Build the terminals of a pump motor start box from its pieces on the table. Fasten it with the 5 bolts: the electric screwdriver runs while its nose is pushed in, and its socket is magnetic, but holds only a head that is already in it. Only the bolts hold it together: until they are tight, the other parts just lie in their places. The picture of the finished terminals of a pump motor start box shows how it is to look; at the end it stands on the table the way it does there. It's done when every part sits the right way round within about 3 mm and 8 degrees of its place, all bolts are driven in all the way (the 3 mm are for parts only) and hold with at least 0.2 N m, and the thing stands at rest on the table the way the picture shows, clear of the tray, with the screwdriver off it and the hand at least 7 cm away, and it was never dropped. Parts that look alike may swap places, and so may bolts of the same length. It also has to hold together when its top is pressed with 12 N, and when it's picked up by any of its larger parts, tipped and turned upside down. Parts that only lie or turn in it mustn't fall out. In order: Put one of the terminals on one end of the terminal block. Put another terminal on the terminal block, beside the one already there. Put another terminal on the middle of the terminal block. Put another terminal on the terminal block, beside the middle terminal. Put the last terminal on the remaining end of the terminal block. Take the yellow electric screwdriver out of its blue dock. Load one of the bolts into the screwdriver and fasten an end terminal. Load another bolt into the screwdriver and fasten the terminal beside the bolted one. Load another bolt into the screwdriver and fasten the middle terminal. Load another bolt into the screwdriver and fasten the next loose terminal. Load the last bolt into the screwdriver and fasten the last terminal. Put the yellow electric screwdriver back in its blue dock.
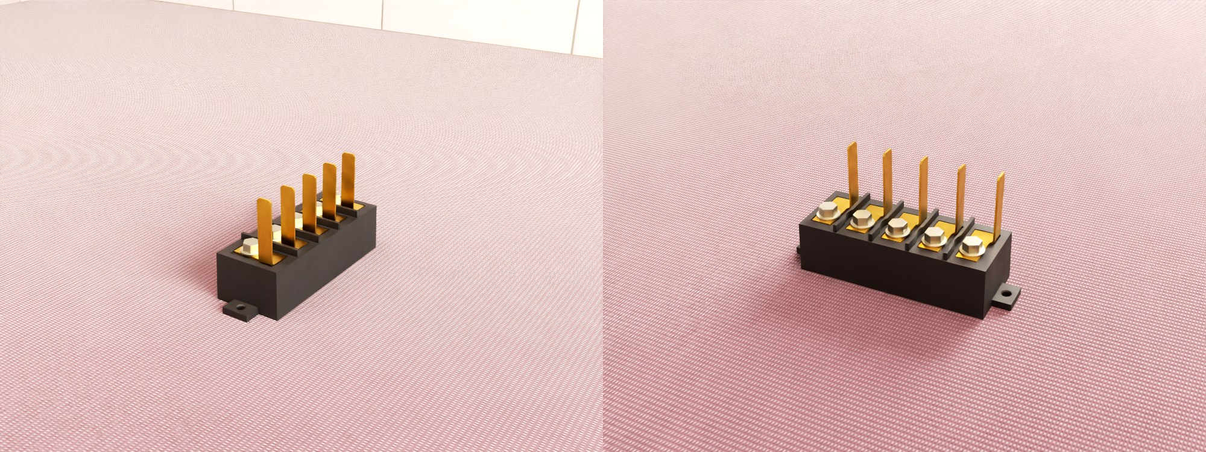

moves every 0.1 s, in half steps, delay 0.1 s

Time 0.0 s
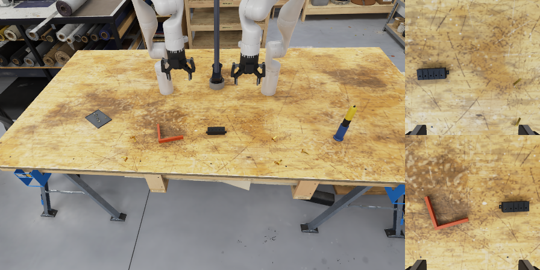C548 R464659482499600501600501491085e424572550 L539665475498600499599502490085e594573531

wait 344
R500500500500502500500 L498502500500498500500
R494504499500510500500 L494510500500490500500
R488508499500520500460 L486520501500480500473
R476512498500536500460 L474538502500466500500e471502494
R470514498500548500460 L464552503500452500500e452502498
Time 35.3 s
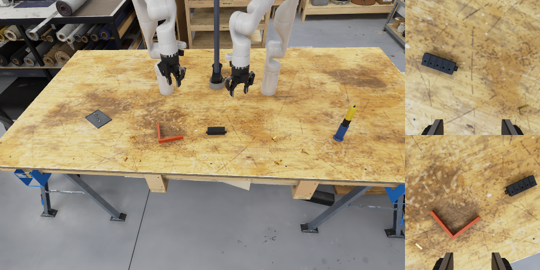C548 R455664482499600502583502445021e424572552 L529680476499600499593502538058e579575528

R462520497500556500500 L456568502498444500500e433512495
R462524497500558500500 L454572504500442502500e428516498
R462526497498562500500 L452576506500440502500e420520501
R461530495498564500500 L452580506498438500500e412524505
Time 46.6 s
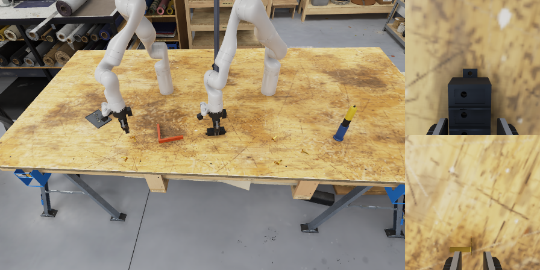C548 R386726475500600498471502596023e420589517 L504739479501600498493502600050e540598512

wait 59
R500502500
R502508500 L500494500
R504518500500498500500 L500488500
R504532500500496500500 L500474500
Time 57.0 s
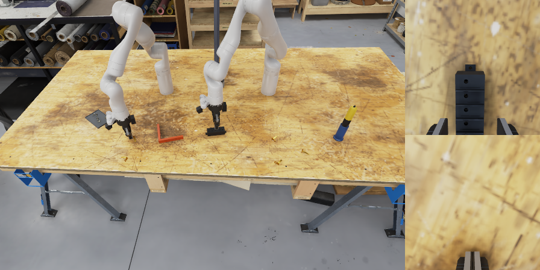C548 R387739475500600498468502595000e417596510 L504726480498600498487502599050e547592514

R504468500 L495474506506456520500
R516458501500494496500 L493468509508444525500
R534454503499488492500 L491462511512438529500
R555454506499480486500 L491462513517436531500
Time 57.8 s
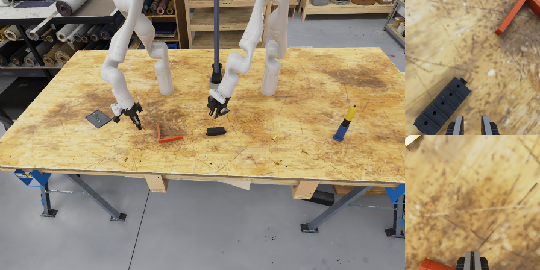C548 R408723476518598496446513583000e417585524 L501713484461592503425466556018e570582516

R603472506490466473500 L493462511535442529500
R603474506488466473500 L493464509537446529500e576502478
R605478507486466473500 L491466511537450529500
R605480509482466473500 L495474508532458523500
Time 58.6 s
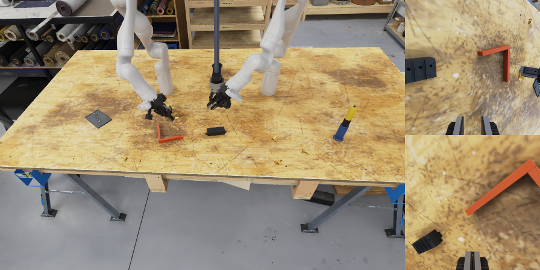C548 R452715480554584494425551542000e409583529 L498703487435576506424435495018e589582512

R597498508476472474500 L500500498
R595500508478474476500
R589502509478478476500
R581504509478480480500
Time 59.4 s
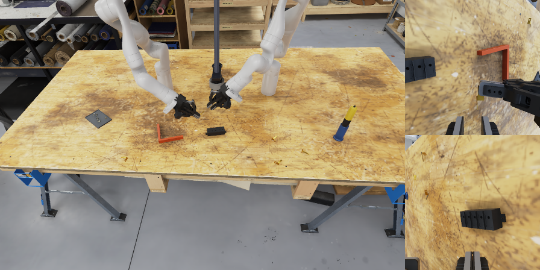C548 R480715482574566492434575507000e397593519 L498703487435576507424435495018e589582512

hold
R500500500
hold
hold
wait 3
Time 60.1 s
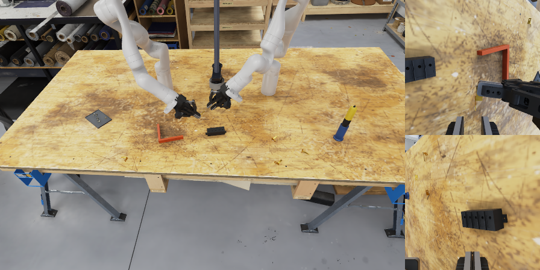C548 R481715483575566492434575506000e397593519 L498703487435576507424435495018e589582512

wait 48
L496502500
L492506501
L484512501
L478518502500498500500
L476522502
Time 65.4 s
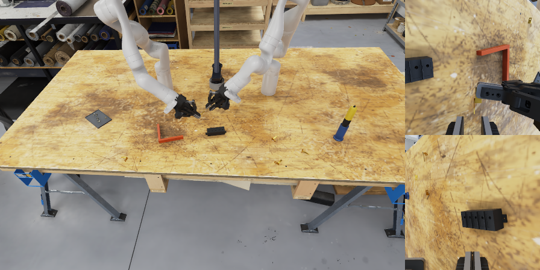C548 R481715483575566492434575506000e397593519 L495706487435576507424435494018e587584509

L478520504
L482518501
L484516501
L488514501
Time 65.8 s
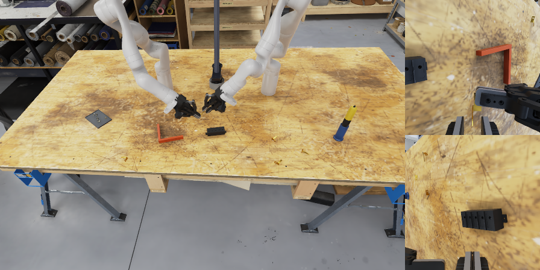C548 R481715483575566492434575506000e397593519 L491709488435576507424435494018e585587504

L490510501500500502482
L494506500
hold
hold
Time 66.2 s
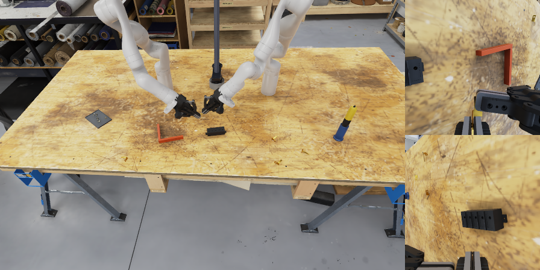C548 R481715483575566492434575506000e397593519 L490711488434575507425435494000e586589501

hold
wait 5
Le508502497
hold
hold
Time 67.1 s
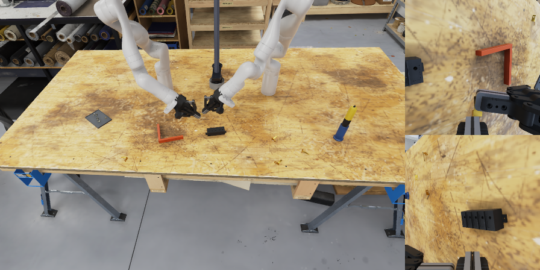C548 R481715483575566492434575506000e397593519 L490711488434575507424435494000e586589501

hold
hold
R500500500
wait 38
R500500500500500500514
R500500500500500500504
hold
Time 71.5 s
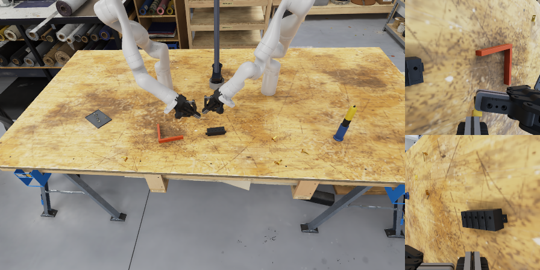C548 R481715483575566492434575506000e397593518 L490711488434575507425435494000e586589501

hold
R498498500
R494494500
R486488501
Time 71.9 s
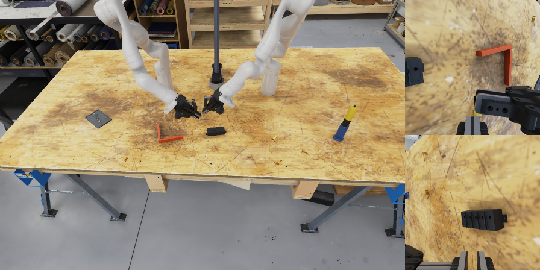C548 R480715483575566492434575506010e397593519 L490711488434575507425435494000e586589501

R474480500
R461476495502500504500 L500502498500500496500
R444474483503500510500 L502504498499500492500
R433478471505502514512 L504504496499500486500
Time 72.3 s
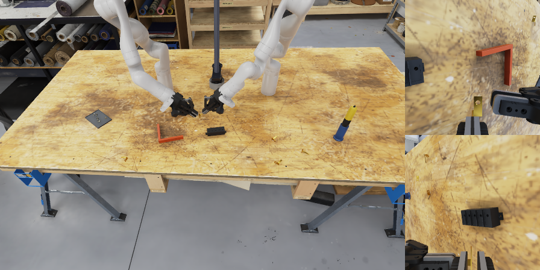C548 R474711482574567492433574507010e399588525 L490711488435576507424436494000e584588503

R425484464505502518500 L505506494500500478500
R425492462506502520500 L505504492500500474500e409472568
R422498458506504522500 L507506489500500470500
R420504454506504524500 L509506489499498468500e407488564
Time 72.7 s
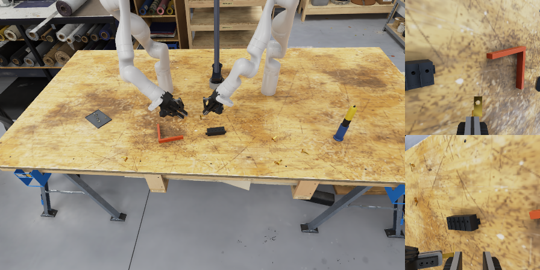C548 R457708474563577493424564512022e403585529 L491712486449586507414450494000e569584514

R414508451506504526500 L511510489499498464500e405498560
R408510449506504528500 L511512489499500462500
R401514446506506528500 L511512487499500460500
R401514444506506528500 L511514487499500460500
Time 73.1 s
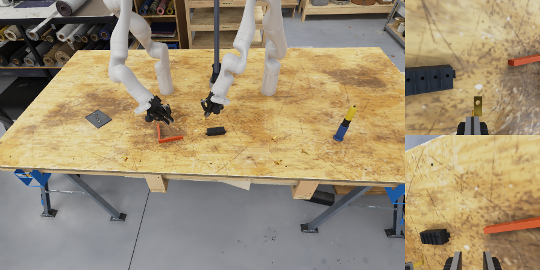C548 R440709465550586494415550516022e406586525 L493714484469595506405469493000e552585523

R399518442506506528500 L509514487499500462500e418530525
R401522444504504528500 L511516489499500464500
R399530446504506528500 L509514491500500470500
R403532446504506528500 L505510494500500478500
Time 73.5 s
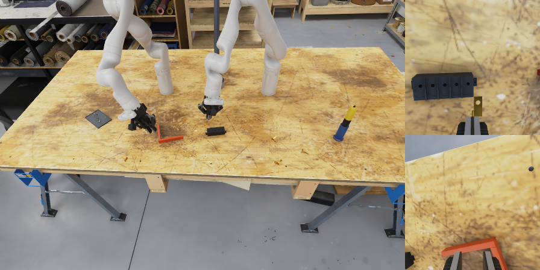C548 R420713454533594496408533522022e408591517 L495716481494600506400494493000e537591527

R403534444504506528500 L504508496499500488500
R405534444504506528500 L502504498500500494500
R407536447502506528500 L500502500
R414540457502506526500
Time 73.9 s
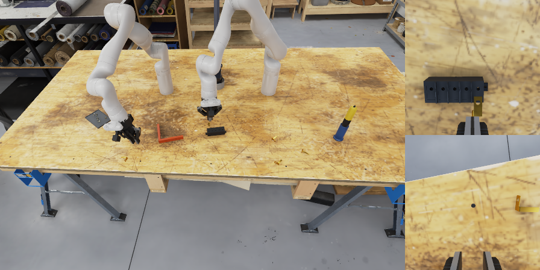C548 R397720441512599498405513527022e409601506 L496717481502600506400502493000e534593527

R431538468502504520500
R452528476501502514500
R477516484501502508500
R493506493
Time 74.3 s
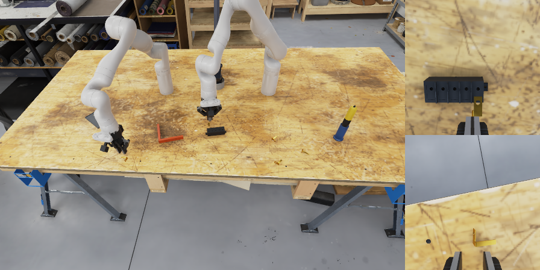C548 R386726436502600499405503530022e409608500 L496717481502600506400502493000e534593527

hold
R498500500498500502500
hold
hold
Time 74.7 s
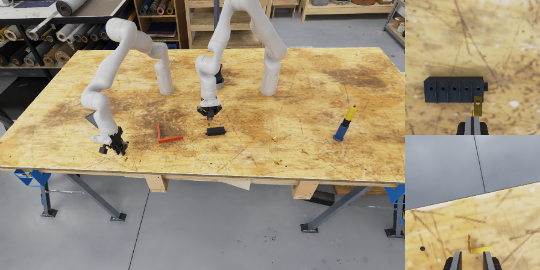C548 R386726436501600499405502530022e409608500 L496717481502600506400502493000e534593527

hold
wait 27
L500502500
L500508500502500502500
L500516502
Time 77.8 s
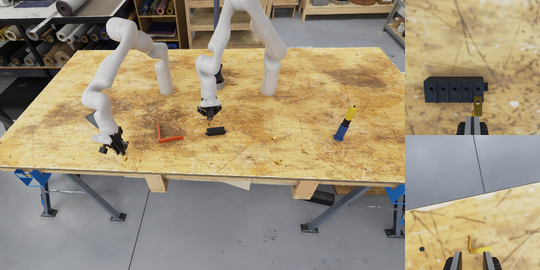C548 R386726436501600499405501530022e410608500 L495718481501600506400502493000e534593527

L500524502502500502500
L498528502
L500532500
L500530500
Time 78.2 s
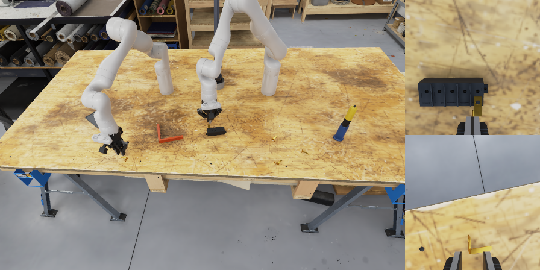C548 R386726436501600499405501530022e410608500 L495723481501600507400501493000e533595525

L500526500
L500522500
L500514500
L500508500
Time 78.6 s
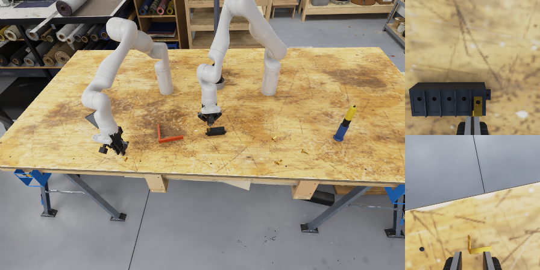C548 R386726436501600499405501530022e410608500 L495728481501600507400501493000e531597523

L500504498
L500504496
hold
L500502496
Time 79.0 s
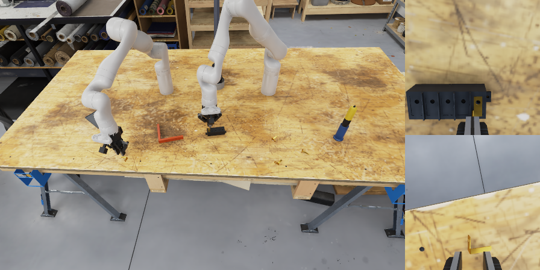C548 R386726436501600499405501530022e410608500 L495729481500600507400501493000e531598523

hold
L498504498498500500500
L498504500496500498500
L498504502494500499500
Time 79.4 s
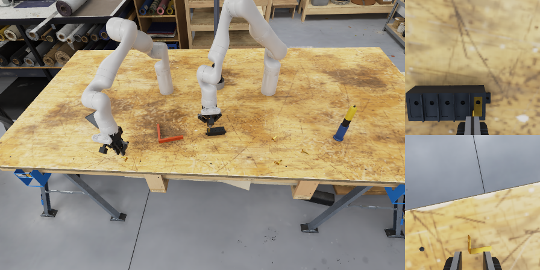C548 R386726436501600499405501530022e410608500 L495729480501600506400501493000e530598523

L498504502494500499500
L498504502496500500514
L498504500498500500503
hold
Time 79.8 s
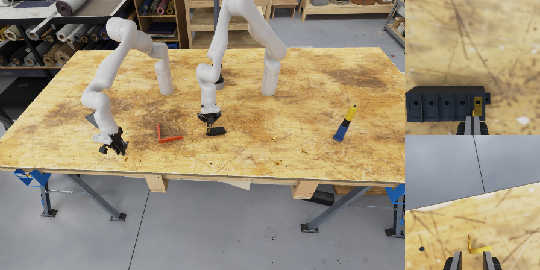C548 R386726436501600499405501530022e410608500 L495729481501600503400501492000e530597526

hold
hold
hold
hold
hold
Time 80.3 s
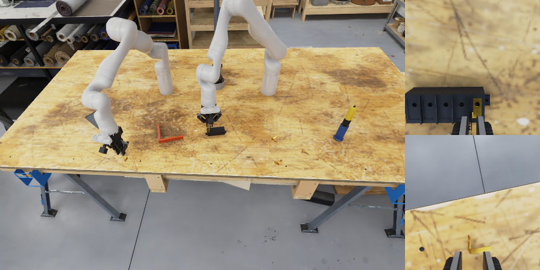C548 R386726436501600499405501530022e410608500 L495729480501600503400501492008e530597525

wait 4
Le522494480
hold
hold
hold
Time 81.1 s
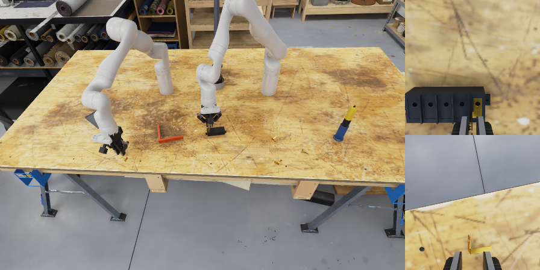C548 R386726436501600499405501530022e410608500 L495729480501600502400501492008e532597523

L500500500
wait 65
R502504500 L500498500
R504512500 L500496500
R506526500500502500500 L500492500
R506536500 L500490500
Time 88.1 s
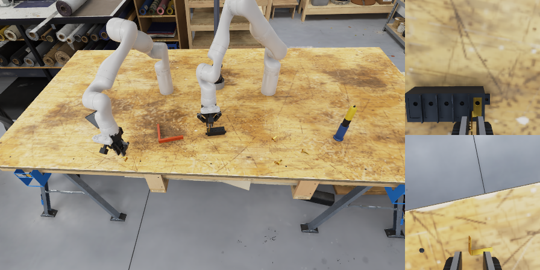C548 R387729436501600499405501531022e410609499 L495729481501600503400501492008e533596523

R506540500500502500500 L500486500
R502538500 L500482500
R502534502 L500480500
R500526500 L500478500
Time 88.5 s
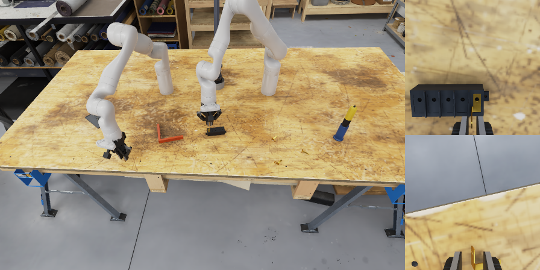C548 R387737436501600499405501531022e410612496 L495725481501600502400501492008e534595524

R500518498 L500478500
R500514500 L500482500
R500508500500500500478 L500490500
hold
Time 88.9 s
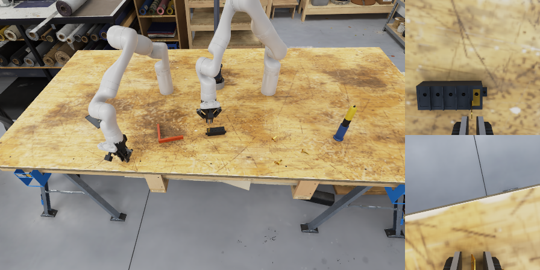C548 R387740436501600499405501531022e409614495 L495722481501600503400501492008e535593525

hold
hold
hold
hold
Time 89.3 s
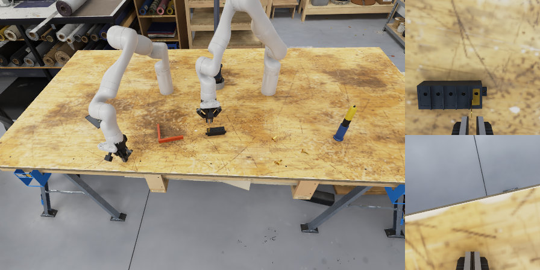C548 R387740436501600499405501531000e409614495 L495721481501600502400501492008e535593525

hold
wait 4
Re490500503 Le513496489
hold
R498500500
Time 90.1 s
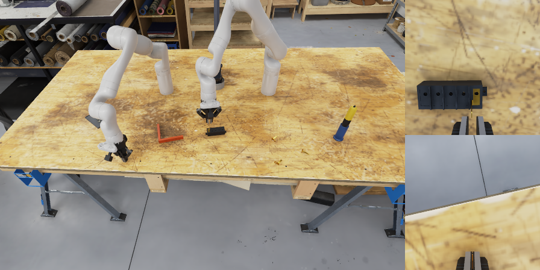C548 R387740436501600499405501531000e408614495 L495721481501600503400501492008e537593524

hold
hold
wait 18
R500494500 L500498500500492502500
R500486500 L502494500500480504510
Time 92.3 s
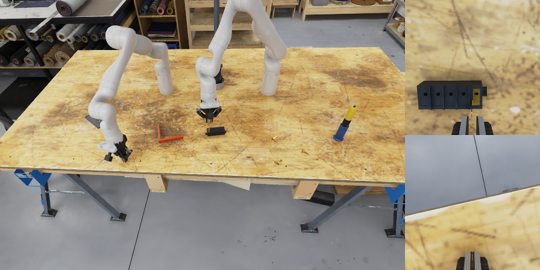C548 R387740436501600499405501531000e408614496 L495721481501600503400501492008e537593524

R502470500500502500500 L502490498503462510500
R504462502500506498500 L500486498505446514500
R519456506500518496500 L502484496507434513500
R534456517501530492500 L498482498509430515500
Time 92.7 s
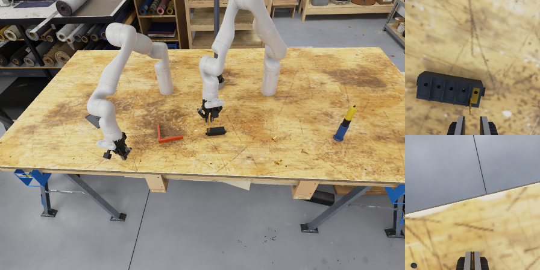C548 R389733436502600499407503537000e409609498 L495719480491600504410494456018e540590525

R556460525503546486500 L500482498511430515500
R567464535504560482500 L502484500513430515500
R573466538506566479500 L500484498515430515500
R576464540506566479500 L500482498517430517500
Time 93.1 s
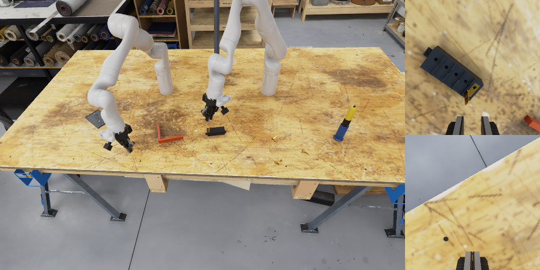C548 R400726442512599498425510566000e413601505 L495715480480598505439492421018e544587527

R578470540510566479500 L500482496519432516500
R579476538512566479500 L500482496523432514500
R577480538516566479500 L500484498527432514500
R578480540518566478500 L500482498527434516500
